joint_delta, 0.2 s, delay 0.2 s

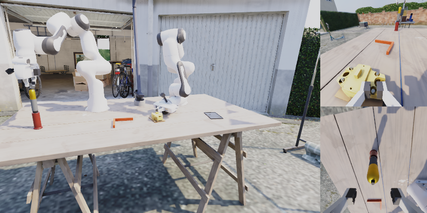R joints 18 -28 -66 140 -31 56 -108, 351 -711 271, 0 -1 -100, -99 16 -1, 60. L joints 54 30 -20 156 147 87 3, 373 45 57, 36 -91 -20, -93 -36 -4, 10. Camera 1570 -379 448, -90 33 -28, 34 94 2

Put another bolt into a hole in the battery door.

L523316437557462293536504
